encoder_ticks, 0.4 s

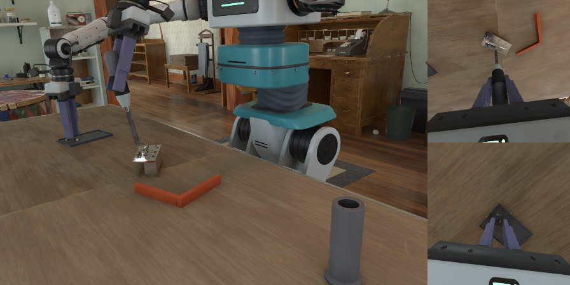R joints 83 42 -100 69 -90 74 74, 559 -317 28, 0 0 -100, -72 -70 0, 22. L joints 97 17 -90 94 74 -92 75, 534 48 210, 38 9 -92, 1 99 10, 34. Torso joints 337. Base. Camera 829 835 323, -55 -78 -30, -81 59 -5
2989,2525,914,2835,1020,2895,2885,22,3150,2242,1024,3118,2887,1007,2901,34,337,0,0,2048

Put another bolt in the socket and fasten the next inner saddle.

2986,2523,914,2832,1019,2892,2884,30,3149,2243,1024,3121,2886,1007,2902,0,337,0,0,2048
